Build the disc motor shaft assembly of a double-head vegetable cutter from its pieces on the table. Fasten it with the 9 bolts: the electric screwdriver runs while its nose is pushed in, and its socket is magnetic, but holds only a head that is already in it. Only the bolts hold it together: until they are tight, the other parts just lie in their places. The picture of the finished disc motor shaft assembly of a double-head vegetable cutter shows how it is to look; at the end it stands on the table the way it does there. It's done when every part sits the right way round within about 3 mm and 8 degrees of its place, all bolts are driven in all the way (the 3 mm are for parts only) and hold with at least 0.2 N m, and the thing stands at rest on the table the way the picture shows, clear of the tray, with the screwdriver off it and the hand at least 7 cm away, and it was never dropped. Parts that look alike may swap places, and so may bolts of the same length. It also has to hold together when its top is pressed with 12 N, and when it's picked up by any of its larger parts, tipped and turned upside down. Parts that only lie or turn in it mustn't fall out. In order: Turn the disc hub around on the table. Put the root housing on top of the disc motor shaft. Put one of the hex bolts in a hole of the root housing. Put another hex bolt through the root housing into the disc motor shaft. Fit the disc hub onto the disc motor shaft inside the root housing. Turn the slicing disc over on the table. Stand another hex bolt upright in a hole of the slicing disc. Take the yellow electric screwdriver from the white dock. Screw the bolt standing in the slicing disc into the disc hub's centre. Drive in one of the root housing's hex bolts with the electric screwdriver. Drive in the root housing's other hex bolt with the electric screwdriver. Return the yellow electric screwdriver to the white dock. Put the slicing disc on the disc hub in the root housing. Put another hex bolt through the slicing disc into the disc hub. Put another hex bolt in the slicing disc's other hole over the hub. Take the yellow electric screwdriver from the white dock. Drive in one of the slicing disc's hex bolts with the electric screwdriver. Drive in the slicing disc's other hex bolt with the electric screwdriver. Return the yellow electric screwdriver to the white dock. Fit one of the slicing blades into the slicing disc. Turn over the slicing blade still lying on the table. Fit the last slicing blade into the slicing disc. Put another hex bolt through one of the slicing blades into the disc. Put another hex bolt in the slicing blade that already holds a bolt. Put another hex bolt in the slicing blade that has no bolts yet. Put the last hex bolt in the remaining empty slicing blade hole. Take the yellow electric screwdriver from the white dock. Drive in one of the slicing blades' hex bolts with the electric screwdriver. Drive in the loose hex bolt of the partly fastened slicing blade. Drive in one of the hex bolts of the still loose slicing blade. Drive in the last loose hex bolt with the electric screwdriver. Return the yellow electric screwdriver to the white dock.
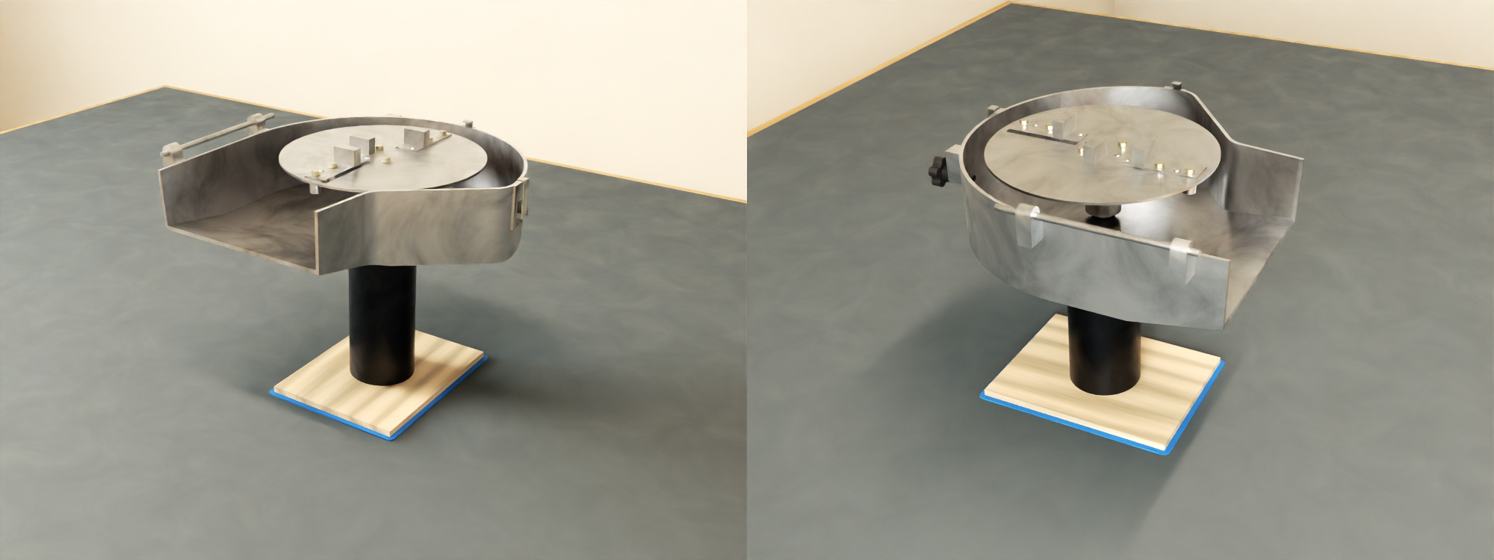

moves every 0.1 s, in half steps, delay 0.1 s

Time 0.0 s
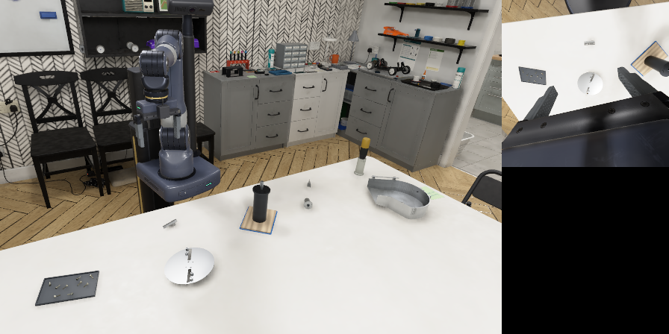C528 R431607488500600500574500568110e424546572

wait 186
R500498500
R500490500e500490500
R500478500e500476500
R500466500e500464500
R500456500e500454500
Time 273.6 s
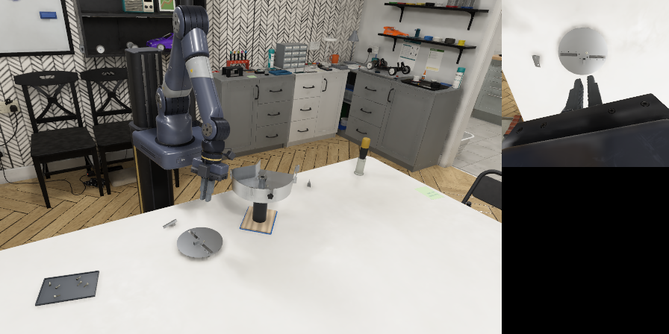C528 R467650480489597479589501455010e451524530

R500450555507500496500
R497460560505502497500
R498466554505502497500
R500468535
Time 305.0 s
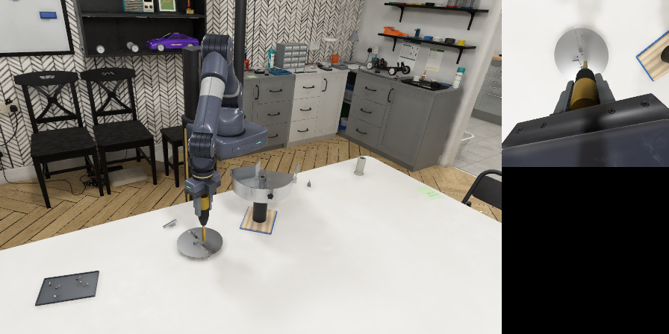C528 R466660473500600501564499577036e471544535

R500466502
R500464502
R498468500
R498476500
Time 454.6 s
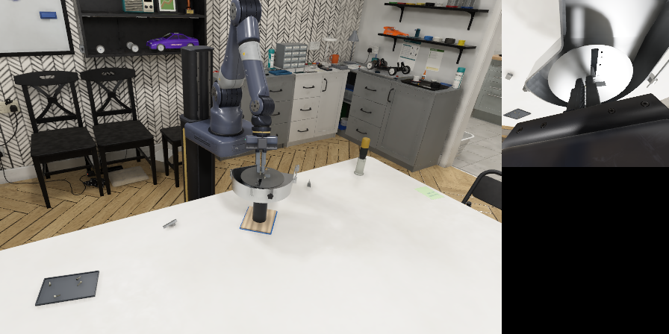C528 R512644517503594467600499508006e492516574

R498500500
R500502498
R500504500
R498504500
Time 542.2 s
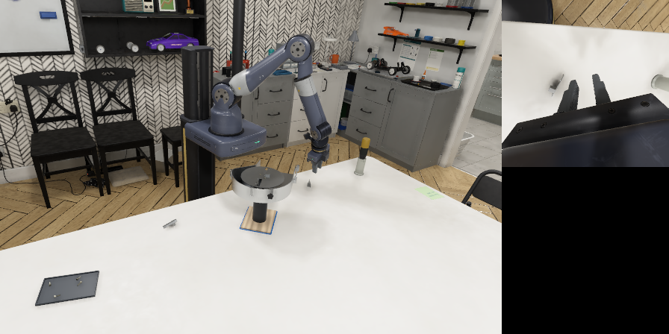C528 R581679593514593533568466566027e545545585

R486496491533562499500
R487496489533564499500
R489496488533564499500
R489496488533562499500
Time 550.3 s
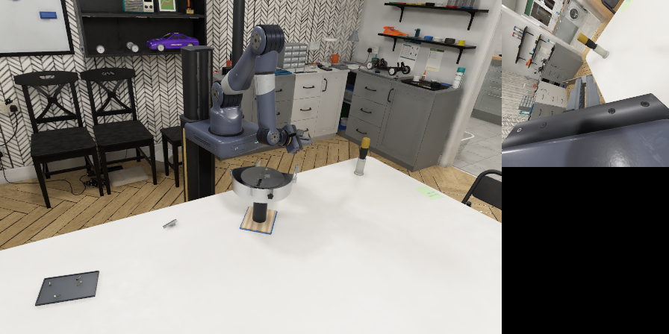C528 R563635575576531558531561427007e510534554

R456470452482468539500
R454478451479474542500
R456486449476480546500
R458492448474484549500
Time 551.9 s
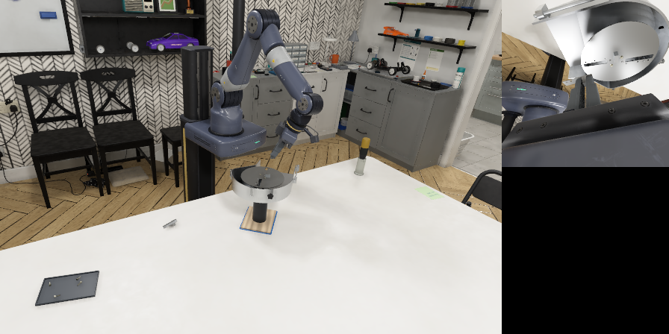C528 R522631524455588518481510402007e508526565

R486546485492498518500
R497542497497498507500
R500528500
R498512502
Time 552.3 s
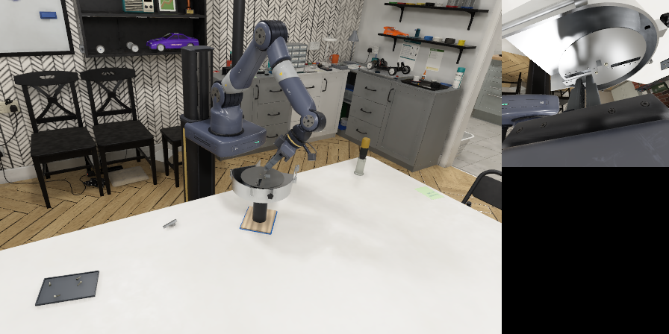C528 R519641519442581512480500402007e515534558

R498502502
hold
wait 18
R498500500
R498502502
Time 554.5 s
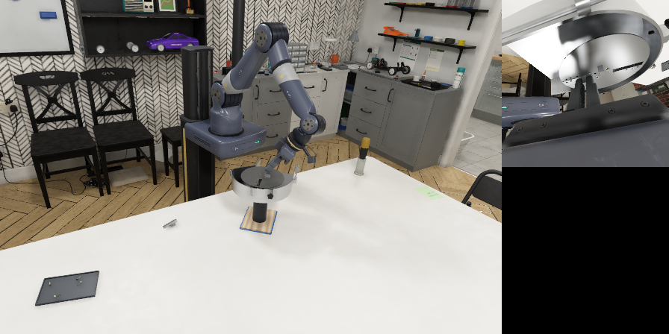C528 R519642520443581512480500402007e515534558

R498504502
hold
R496502501
hold
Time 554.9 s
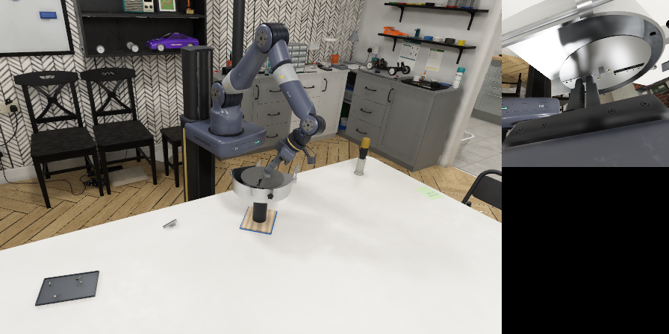C528 R519643520443581512480500402007e515535558

R498502502
R500502502
hold
R498502502
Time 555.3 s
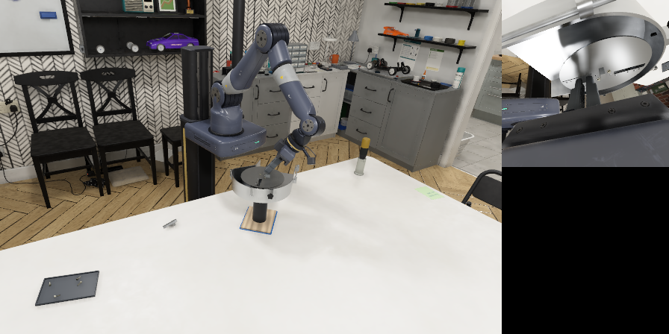C528 R519644520442581512480500402007e516535557

hold
hold
hold
hold
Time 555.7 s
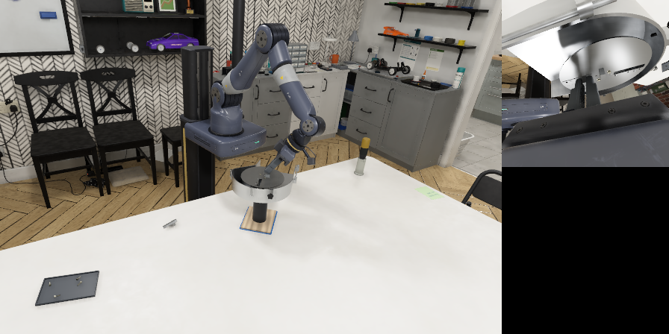C528 R519644520442581512480500402007e516535557

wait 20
R498500502
hold
R498498502500500498515
R498498502500500498507
hold
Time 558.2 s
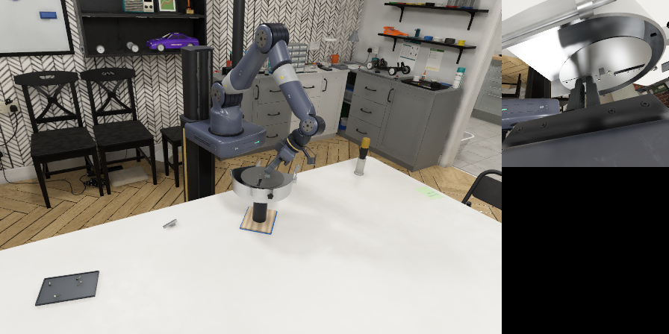C528 R519644520443581511480500402011e516535558

hold
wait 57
R498494500
R498476500
R494458501502498500513
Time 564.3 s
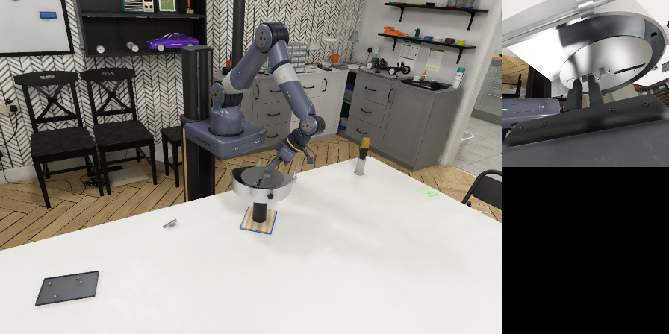C528 R519643520443581511480500402014e515534558

R485450499502496498500
R470454493501494496500
R448466487500492492500
R429482485502490489500
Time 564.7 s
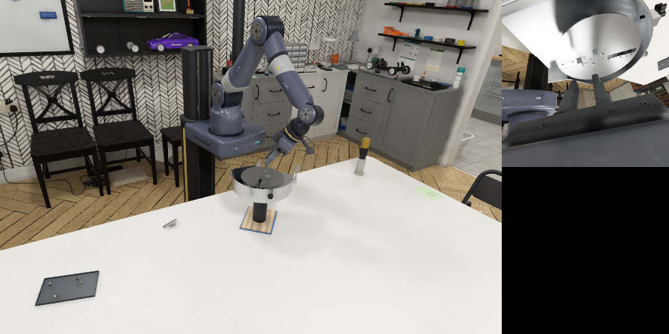C528 R516634519444582511483501401027e510529562

R414498482502486489500
R407512478501484487500
R406522476503484485500
R408528474502482483500
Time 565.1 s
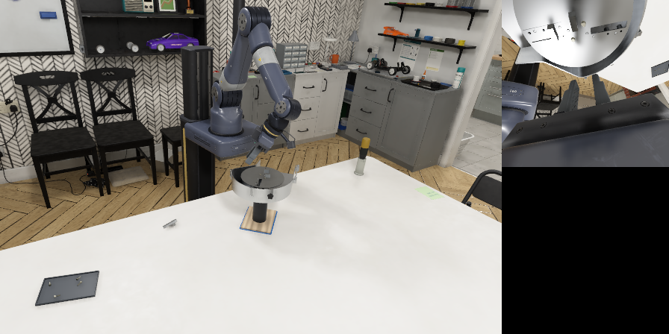C528 R498633515451587506493503400027e498523563

R413532477502480481500
R414534481502478481500
R414536482502478481500
R414538481502478481500
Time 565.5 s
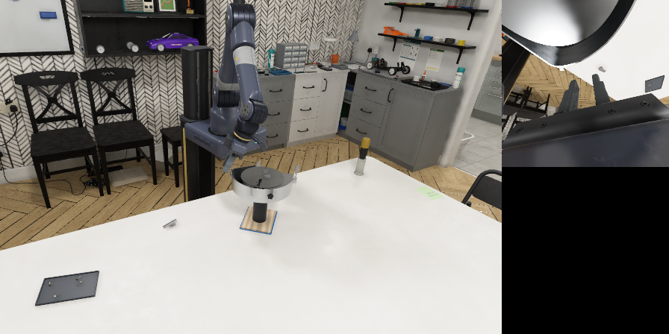C528 R478640510463593502509506401027e487522561

R413542479502478481500
R417546478502478481500
R421550479502478481500
R425554478502480483500
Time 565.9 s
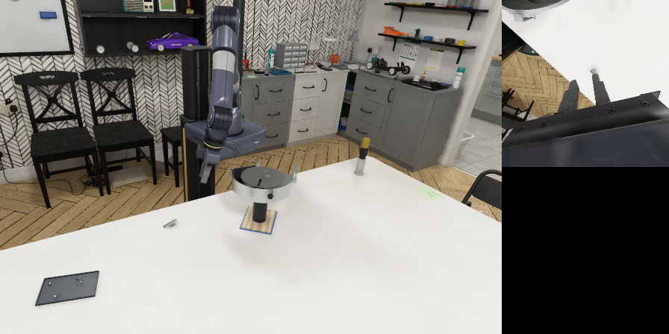C528 R460650505477597499526505403027e474525555

R431560483502480483500
R435568486502480483500
R440578489501482485500
R449584491501484487500
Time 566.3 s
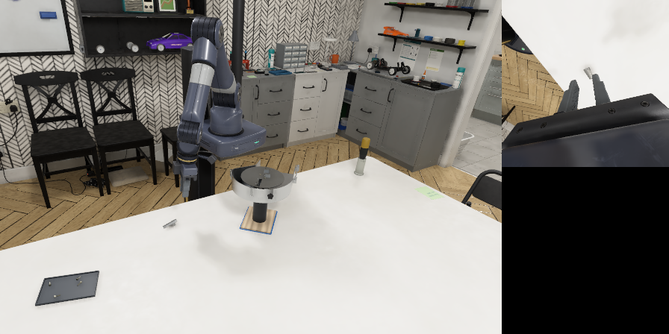C528 R444663501490600499540503409027e460534546

R466584493502488489500
R481580496500490492500
R492566500499494494500
R498546500499496496500
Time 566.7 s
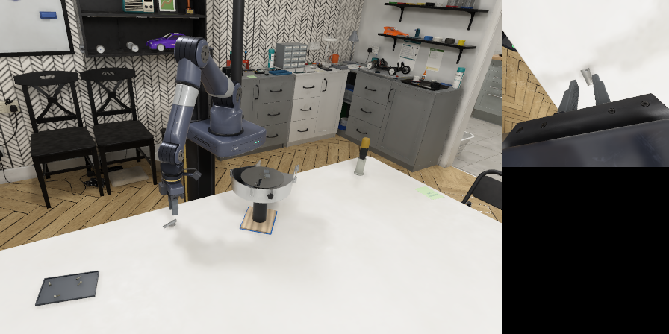C528 R436682499499600500549501413027e450549536

R502522500
hold
hold
hold
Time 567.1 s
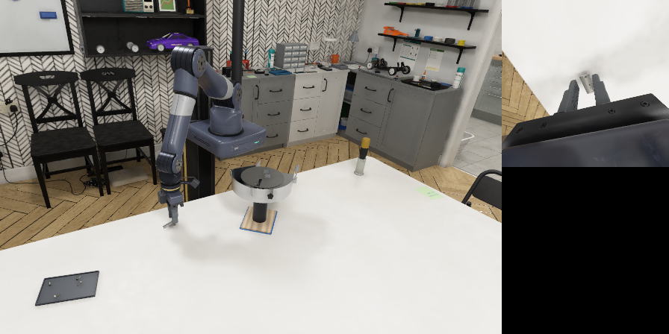C528 R435688499501600500551499414027e448554533

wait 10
R500504502
R498510500500500502500
R498516500
R500518502
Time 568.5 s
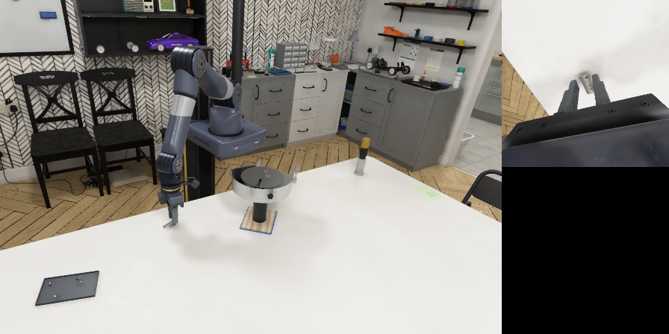C528 R435689499500600500551500414027e448555533

R500514502
R498508502
hold
R500500502
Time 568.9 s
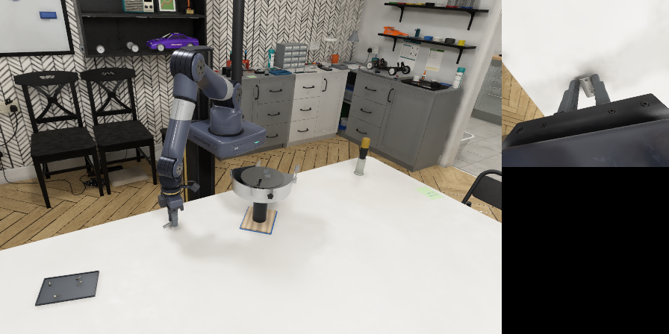C528 R435692499500600500551500414027e447557532

R502498502500500500473
hold
R500500500
hold
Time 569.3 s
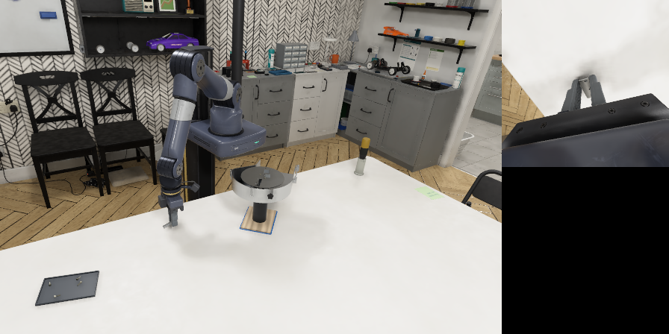C528 R435693499500600500551500414018e447557532

hold
hold
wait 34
R500490502500504500500
R500472500500516500500
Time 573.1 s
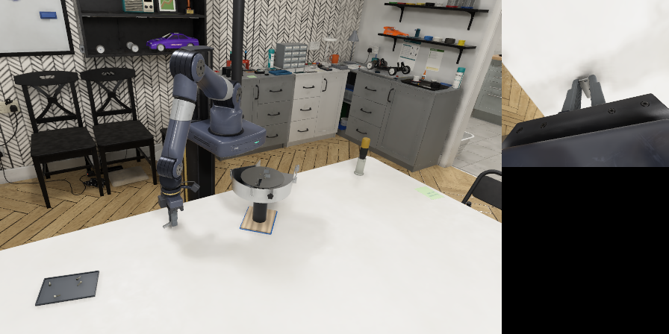C528 R435692499500600500551500414017e447557532

R500458500500534500500
R502454498500556500500
R501464496500568500500
R500484490500572500500
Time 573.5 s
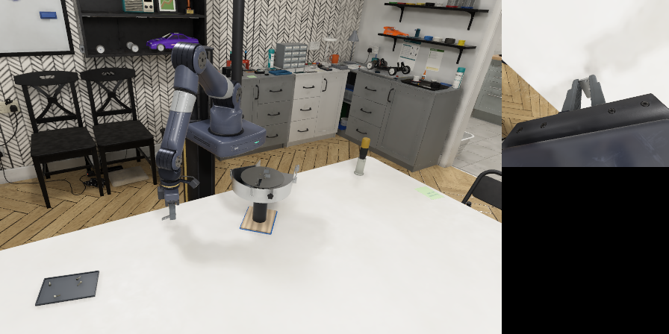C528 R435684498500600500520500402017e448551535

R497504488500572500500
R498524492500574500500
R500534498500564500500
R502536500500546500500
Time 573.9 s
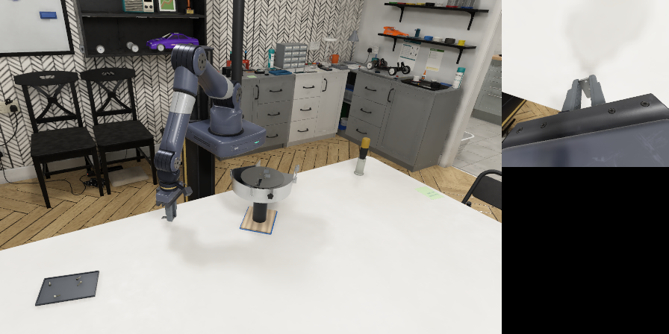C528 R435686496500600500467500406017e448553534

R502528502500528500500
R502514502
hold
hold
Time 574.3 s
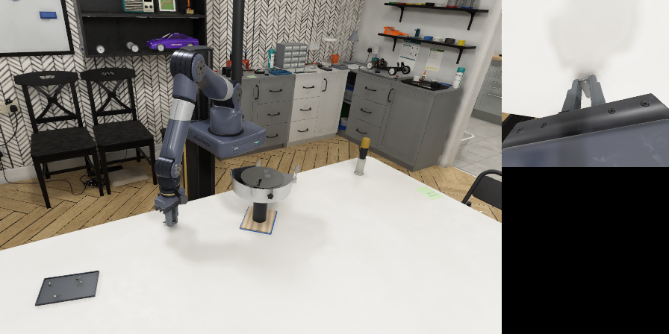C528 R435691496500600500451500413017e447557532

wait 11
R500502502
R500504502
R500504502
R500502500
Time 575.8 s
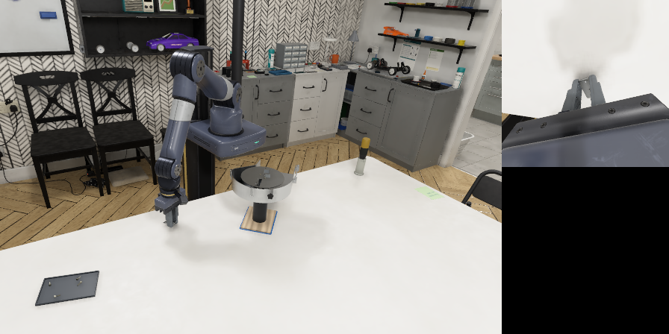C528 R435692496500600500451501413017e447558531

R500502500
hold
hold
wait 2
R500498502500502500514
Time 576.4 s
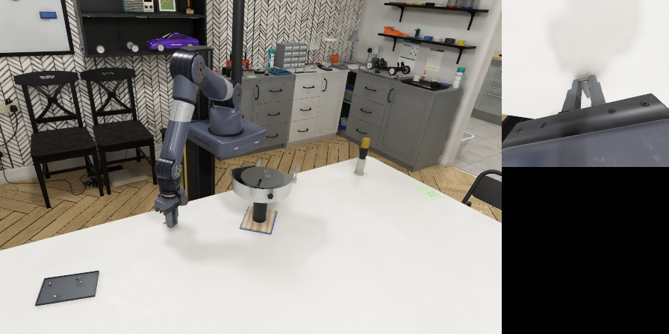C528 R435693496500600500451500413017e447558531

R500498502500502500510
hold
hold
hold
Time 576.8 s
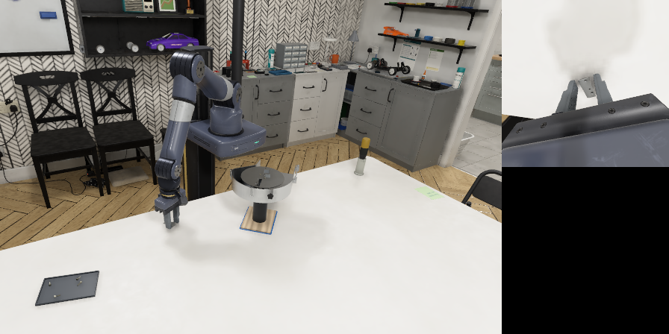C528 R435692496500600500451500413031e447558531

hold
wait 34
R500496502
R500480500500500502500
R498466500504500507500
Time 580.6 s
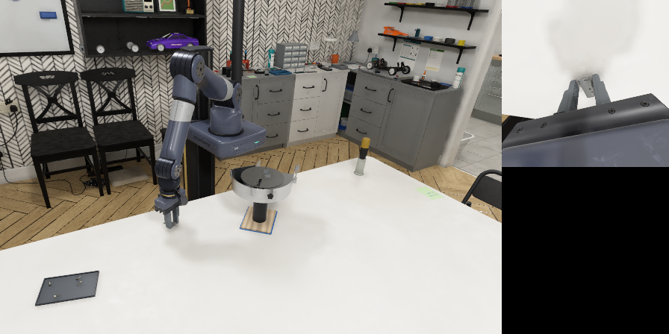C528 R435692496500600500451500413027e447558531

R498468502513498522500
R499478504521498536500
R500490502525498546500
R500498502525498548500
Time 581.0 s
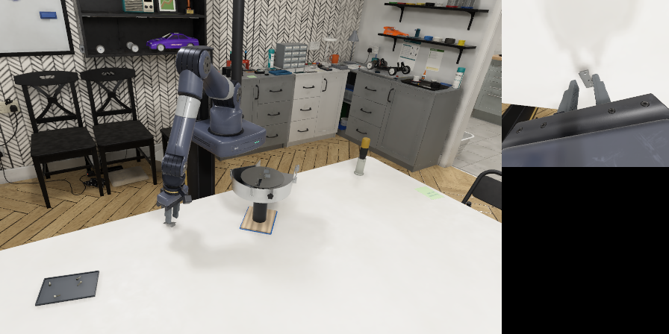C528 R435686497485598509451501413027e454555531

R500500502525500546500
R500502502525500548500
R498504502525498548500
R498506502525498546500
